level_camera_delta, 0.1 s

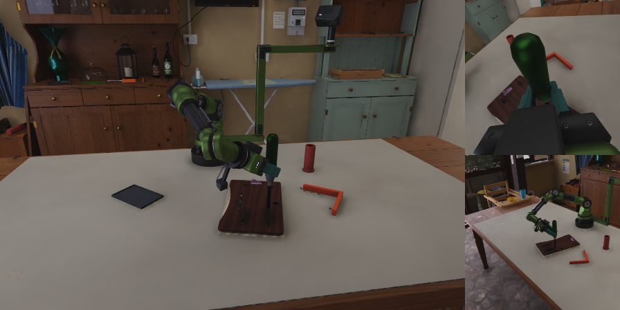R 106 358 811, 69 51 52, 60 1 -80, 33. Camera 507, 0 36 93, 100 0 0

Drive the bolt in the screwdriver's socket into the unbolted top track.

R500499500501500500467
